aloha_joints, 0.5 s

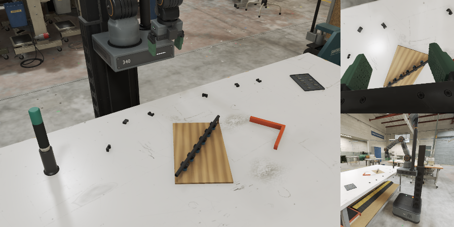R joints 0 16 108 0 66 0, 448 -3 277, -17 1 -98, 0 100 1, 94. Torso joints 525. Base. Camera 1394 -524 732, -72 41 -57, 50 87 -1
[0.008, 0.278, 1.887, 0.000, 1.150, -0.008, 1.00, 0.525, 0.000, 0.000, 0.000]

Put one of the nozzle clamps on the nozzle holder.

[-0.003, 0.273, 1.890, 0.001, 1.151, -0.005, 1.00, 0.525, 0.095, 0.000, -0.003]
